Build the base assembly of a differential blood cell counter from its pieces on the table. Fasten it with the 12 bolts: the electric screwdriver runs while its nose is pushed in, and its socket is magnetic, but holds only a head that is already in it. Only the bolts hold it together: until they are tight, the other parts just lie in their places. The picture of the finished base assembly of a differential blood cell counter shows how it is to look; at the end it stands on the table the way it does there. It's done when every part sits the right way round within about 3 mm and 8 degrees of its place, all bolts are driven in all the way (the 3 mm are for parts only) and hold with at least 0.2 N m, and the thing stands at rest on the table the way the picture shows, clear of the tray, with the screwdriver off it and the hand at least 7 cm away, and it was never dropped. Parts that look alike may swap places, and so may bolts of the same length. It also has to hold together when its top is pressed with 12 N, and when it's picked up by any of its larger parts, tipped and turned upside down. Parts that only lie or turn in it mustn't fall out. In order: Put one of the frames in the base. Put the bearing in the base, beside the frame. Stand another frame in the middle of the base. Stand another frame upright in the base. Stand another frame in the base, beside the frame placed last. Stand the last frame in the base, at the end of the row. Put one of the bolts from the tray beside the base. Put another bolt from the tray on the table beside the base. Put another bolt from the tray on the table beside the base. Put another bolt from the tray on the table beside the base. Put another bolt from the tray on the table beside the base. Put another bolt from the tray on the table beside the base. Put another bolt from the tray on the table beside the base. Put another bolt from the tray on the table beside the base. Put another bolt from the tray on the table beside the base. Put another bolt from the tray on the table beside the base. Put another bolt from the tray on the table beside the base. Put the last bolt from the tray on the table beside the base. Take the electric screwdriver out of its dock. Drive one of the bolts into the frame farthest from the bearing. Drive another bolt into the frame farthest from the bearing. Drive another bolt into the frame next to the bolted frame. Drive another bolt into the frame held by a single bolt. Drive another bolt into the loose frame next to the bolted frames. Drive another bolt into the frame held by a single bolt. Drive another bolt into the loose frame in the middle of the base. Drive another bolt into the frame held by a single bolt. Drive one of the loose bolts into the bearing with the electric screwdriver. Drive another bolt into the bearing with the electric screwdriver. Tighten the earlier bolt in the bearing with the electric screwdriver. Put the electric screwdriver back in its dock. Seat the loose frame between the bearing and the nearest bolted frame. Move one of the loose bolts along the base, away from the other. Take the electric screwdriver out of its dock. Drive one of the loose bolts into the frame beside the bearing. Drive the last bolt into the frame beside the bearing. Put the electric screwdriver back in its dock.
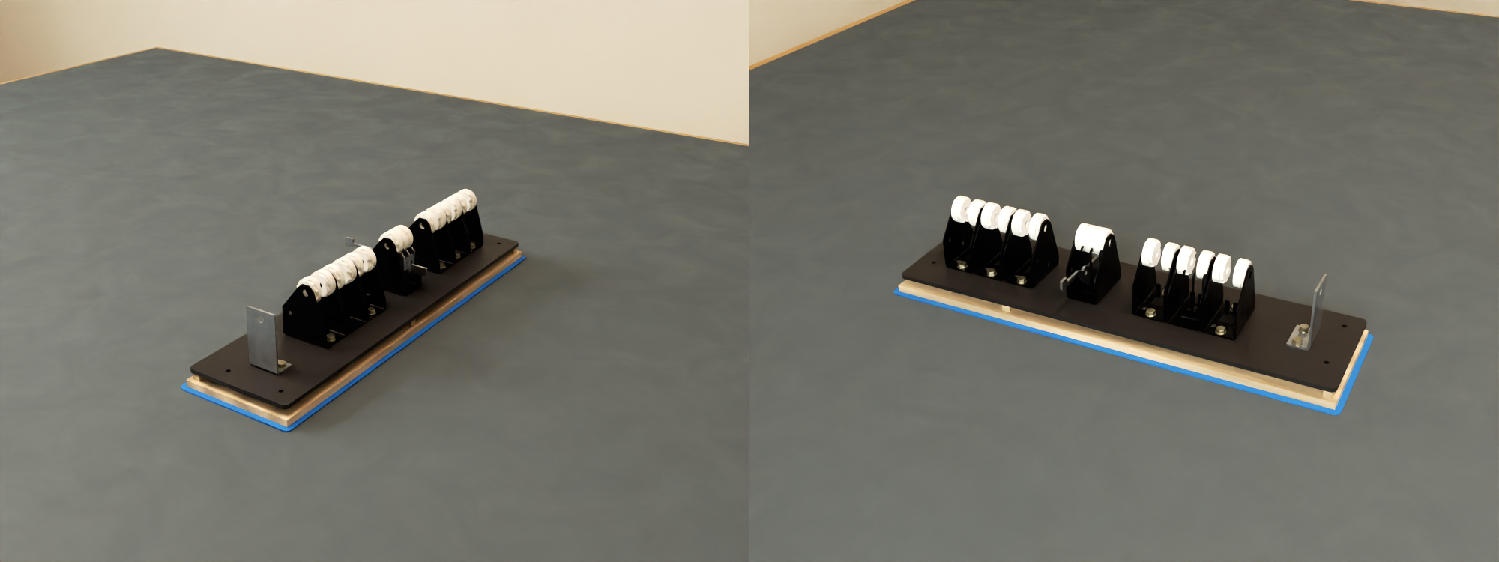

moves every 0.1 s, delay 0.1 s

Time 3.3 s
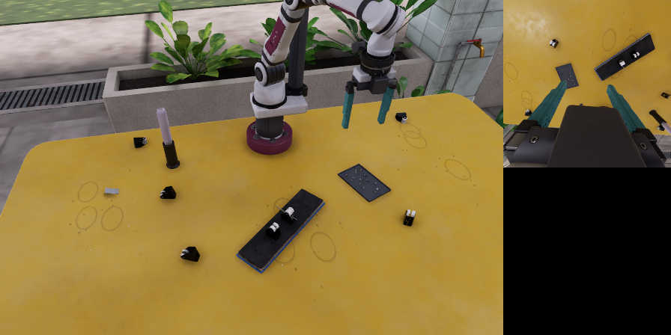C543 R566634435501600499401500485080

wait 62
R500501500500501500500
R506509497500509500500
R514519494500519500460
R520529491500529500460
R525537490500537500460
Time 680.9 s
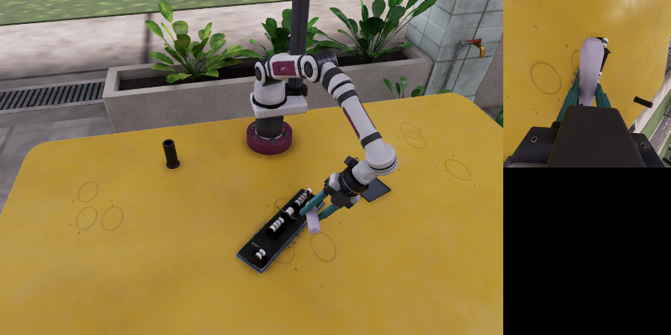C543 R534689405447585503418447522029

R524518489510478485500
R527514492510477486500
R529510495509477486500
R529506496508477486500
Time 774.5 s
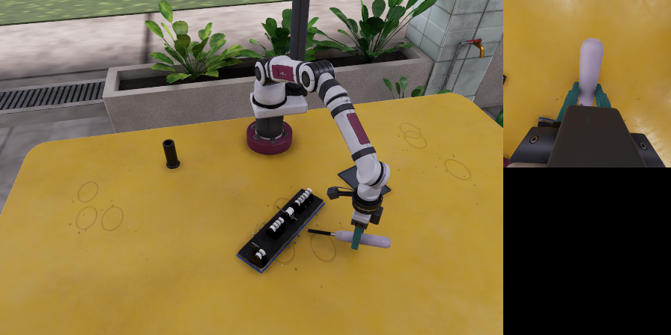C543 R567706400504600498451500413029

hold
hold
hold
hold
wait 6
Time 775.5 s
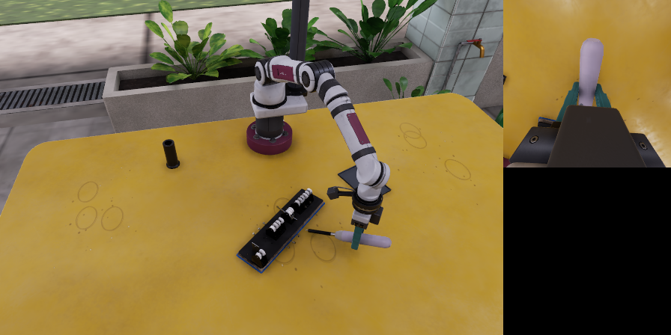C543 R567706400504600498451500413029

hold
R500495500
R500489499
R500484499
R500482498
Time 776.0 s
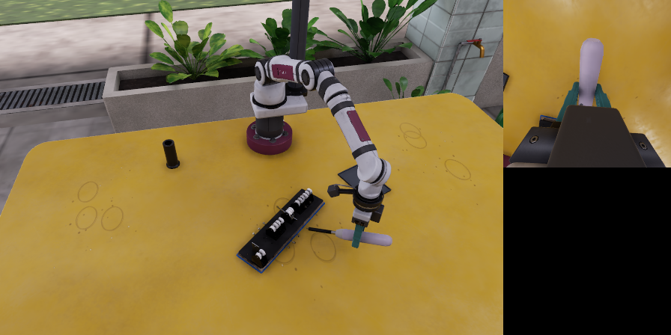C543 R567703400504600498451500413029

R497487495500506503500
R493492491499513507500
R489499487497519510500
R485503485494522511500
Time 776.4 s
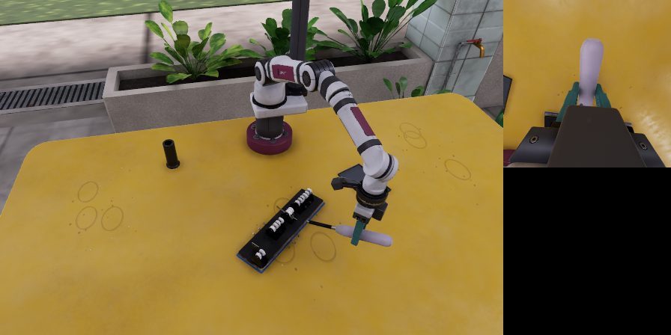C543 R565698397496600497440496420029

R482502486493524512500
R481498487492525512500
R479495489490524512500
R477494491489524512500
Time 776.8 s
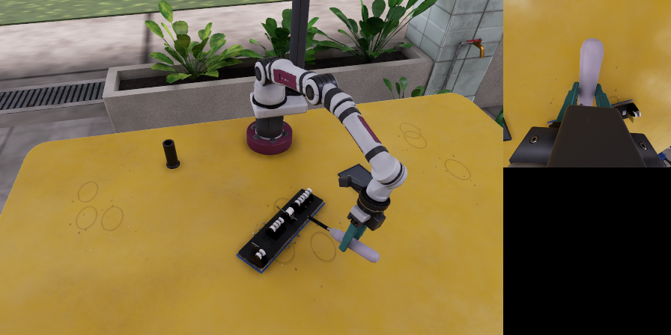C543 R557699391477597492418476449029

R478489493488523512500
R479486497487523512500
R478483500486523511500
R478482503485522510500
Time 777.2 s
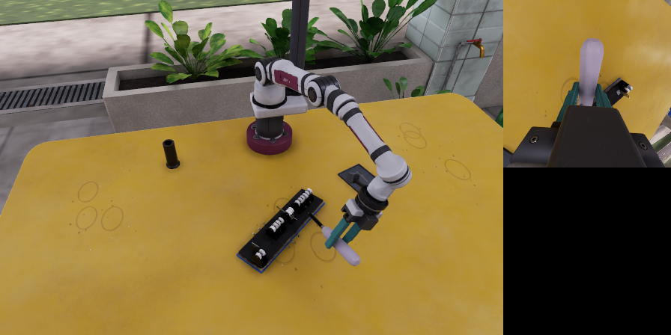C543 R547694389457589487412455487029

R480480507484521510500
R482479511483520511500
R483476515482520510500
R485474519481519509500
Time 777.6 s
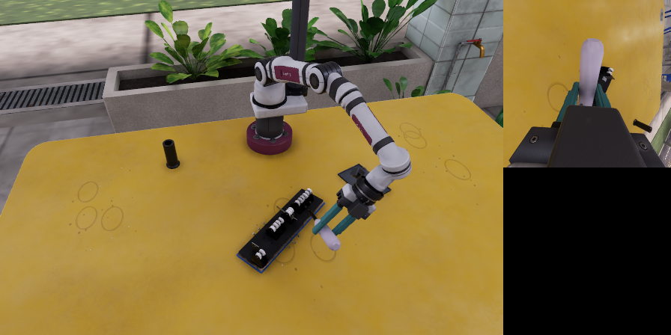C543 R536684393437576481423444532029

R488474522481518509500
R490474523480518509500
R492475526479517509500
R495477530478516509500
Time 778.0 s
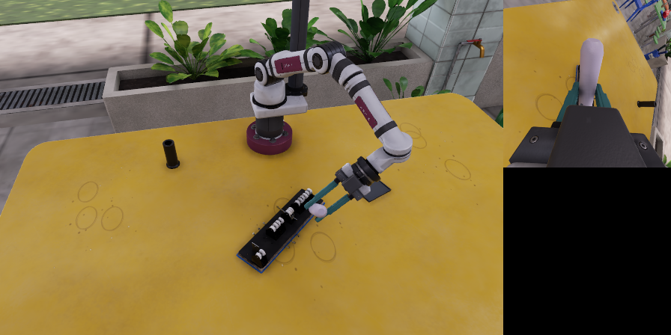C543 R532674401425562478441450563029

R498478533477515509500
R500480534477514508500
R502485536476512508500
R504489538476511508500
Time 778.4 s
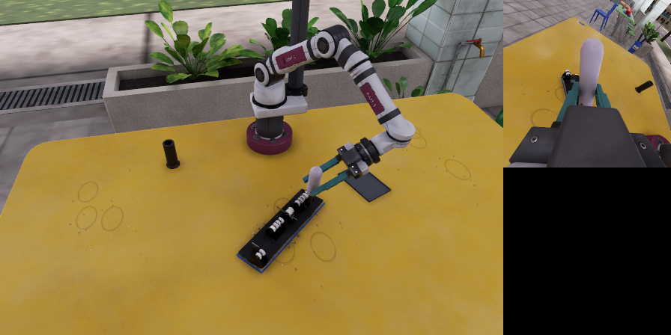C543 R531664417412541475463476590029

R503497535479509506500
R500506529483507504500
R498514518491504503500
R497519508
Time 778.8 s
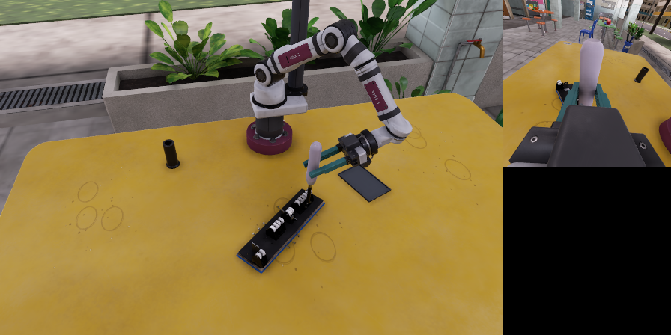C543 R532664428408529475473498596029

R497518503500501500500
R497514502
R498510502
R498507502
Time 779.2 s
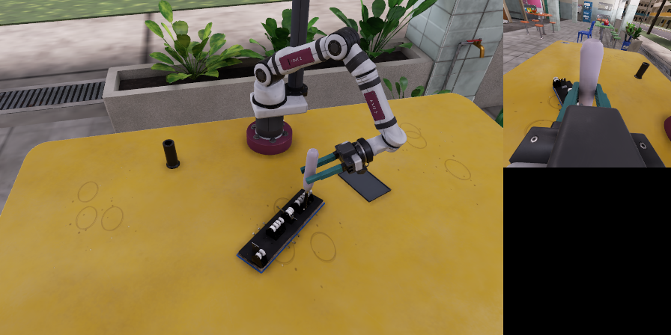C543 R530671430407528476474499597029

hold
hold
R500500500
hold
hold
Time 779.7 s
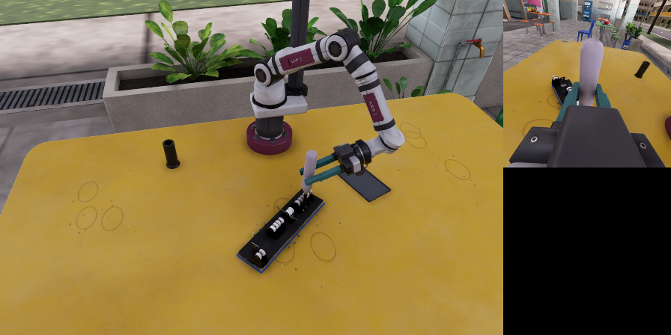C543 R530673430407528476474499597029

hold
hold
hold
hold
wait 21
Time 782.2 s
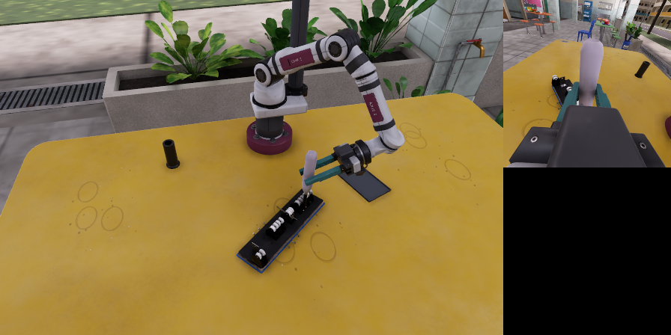C543 R530673430407528476474499597029

hold
hold
hold
hold
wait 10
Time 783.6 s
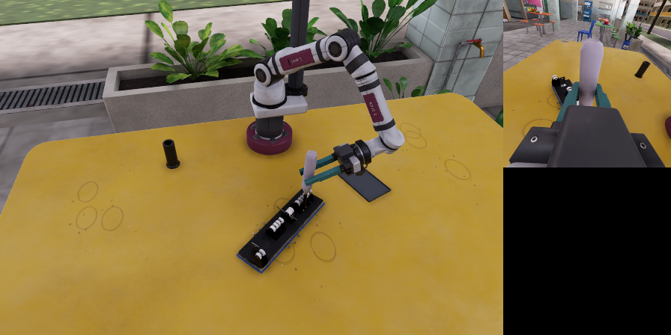C543 R530673430407528476474499597029

hold
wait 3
R497500501
R495501501
R497502500
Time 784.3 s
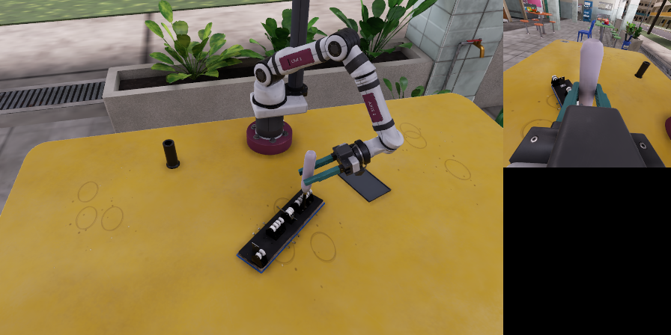C543 R529673430407528476474499597029

hold
R500500500
R500501500
hold
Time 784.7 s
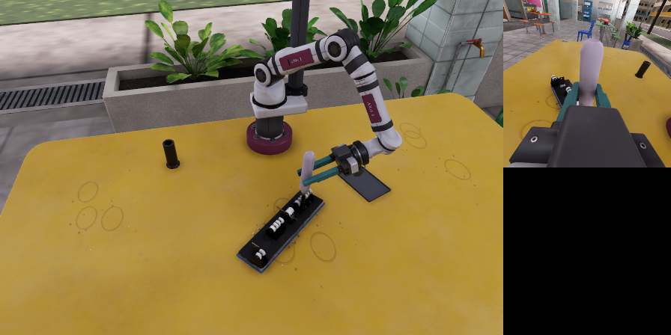C543 R528674430407528476474499597029

R500501500
R500501500
R500501499
hold
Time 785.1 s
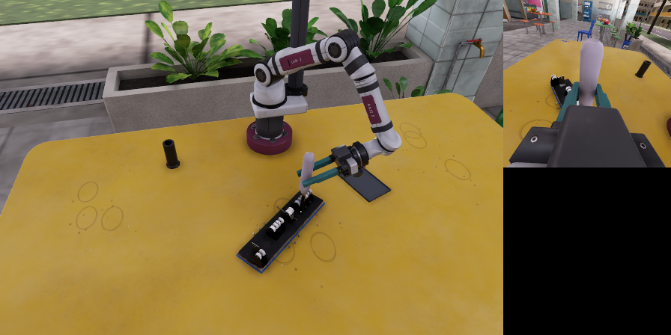C543 R528675430407528476474499597029

R500500500
R500500500
hold
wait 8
R500501500
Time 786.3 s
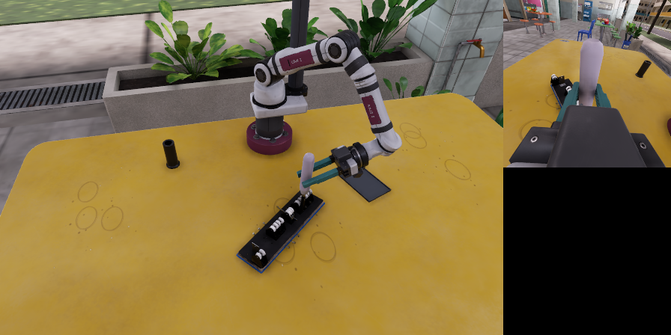C543 R528675430407528476474498597029

R500502500
R500502500
R500502501
R500503501
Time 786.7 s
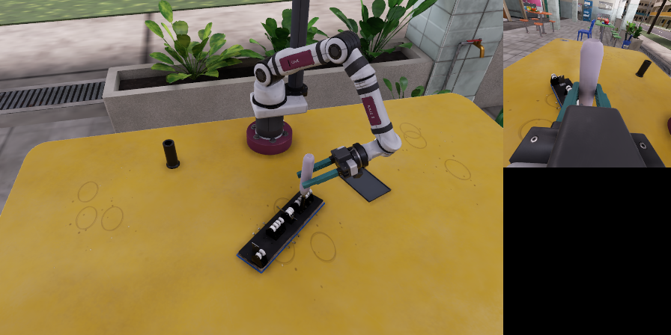C543 R528676430407528476474498597029

R499504500
hold
R500502500
hold
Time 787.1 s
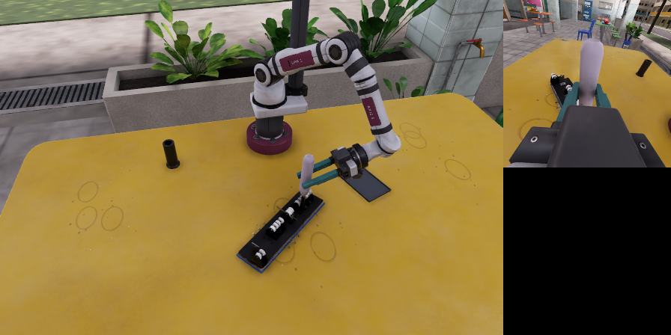C543 R528676430407528476474499597029

hold
hold
R499503500
hold
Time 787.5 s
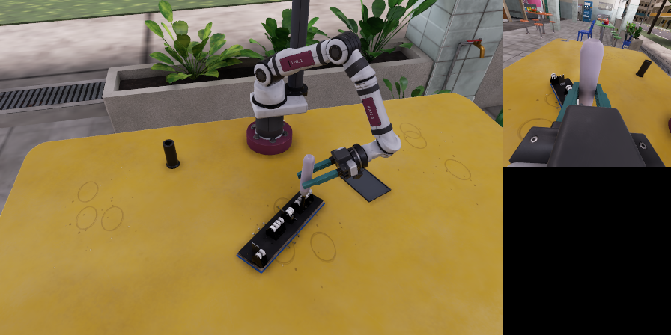C543 R528676430407528476474498597029

R500502500
R500502500
hold
hold
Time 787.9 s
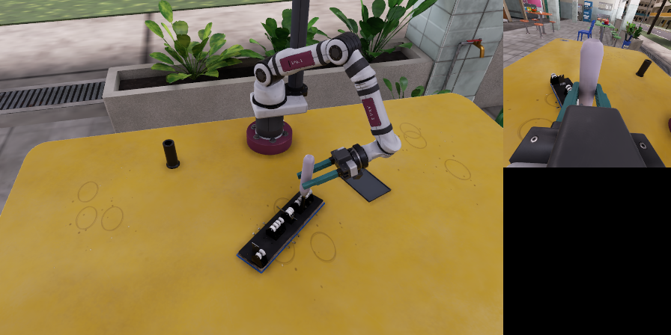C543 R528677430407528476474498597029

R500503500
R499503500
hold
hold
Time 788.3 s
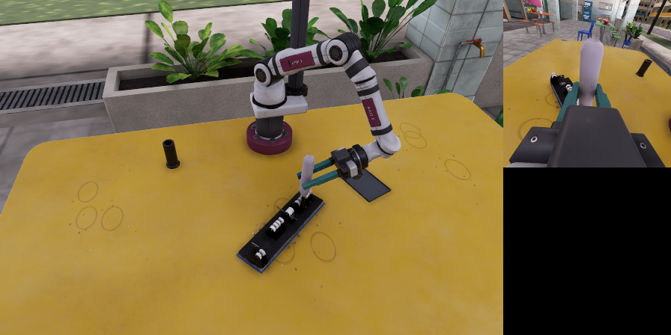C543 R528677430407528476474499597029

hold
hold
hold
hold
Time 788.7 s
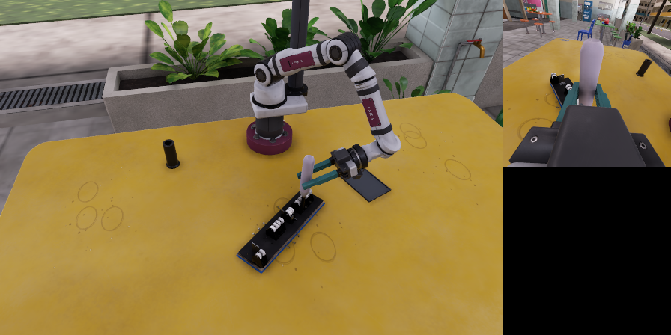C543 R528677430407528476474499597029

R499503500
hold
R500502500
hold
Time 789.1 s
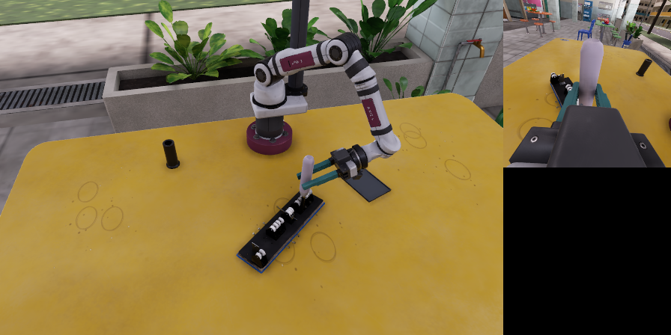C543 R528677430407528476474499597029

R499502499
R499502499
hold
hold
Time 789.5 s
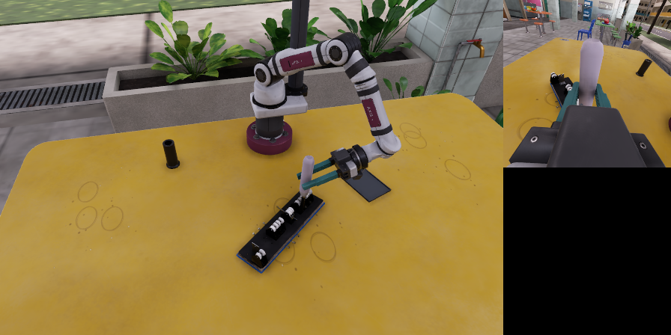C543 R528677430407528476474498597029

R500502500
hold
hold
hold
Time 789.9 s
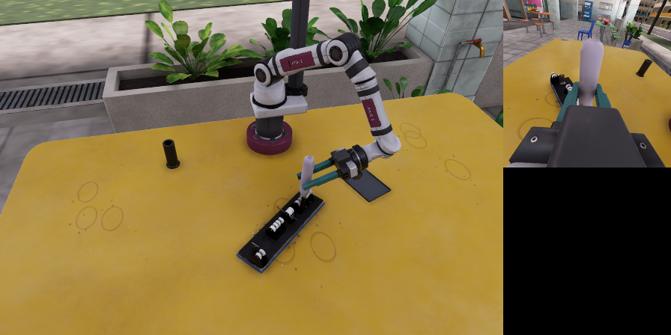C543 R528677430407528475474498596029

hold
hold
hold
hold
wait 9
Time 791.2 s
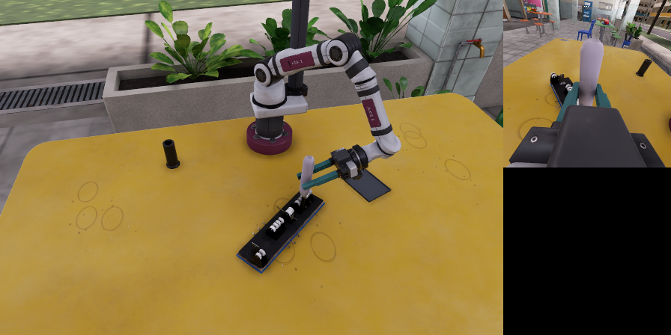C543 R528677430407528476474498597029

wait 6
R500501500
R501492499
R502481498
R503470497
R502465495501499500500
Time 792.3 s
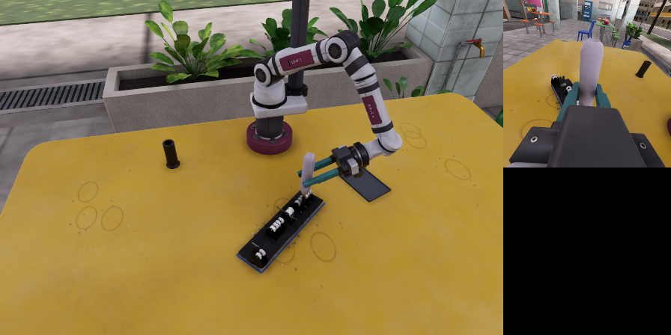C543 R529672430407529476474498597029

R499470487505498500500
R498479477511495500500
R497493467517492499500
R498505458521488497500
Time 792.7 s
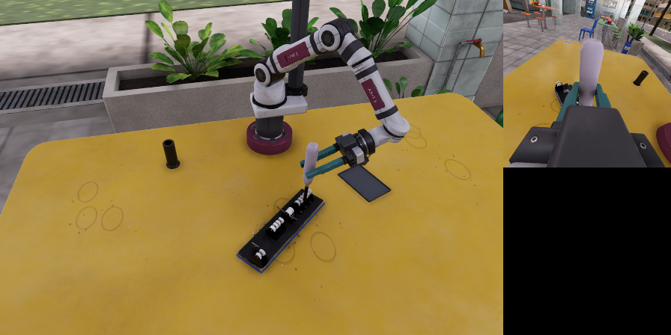C543 R529661424409532475471490595029

R500512454522486497500
R502514454522484497500
R505516458522483497500
R508519461521482497500
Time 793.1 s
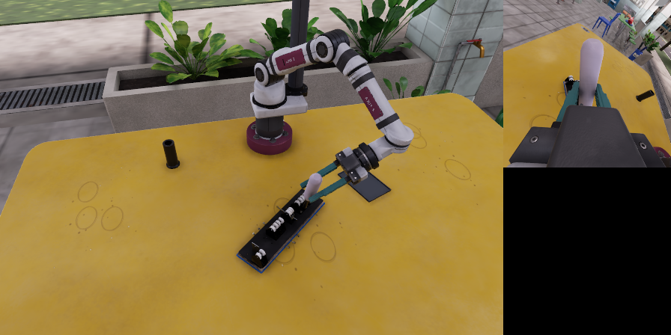C543 R529666403416547472451459576029

R511520463520481497500
R512520465520480498500
R513521470519479498500
R516521474517478498500
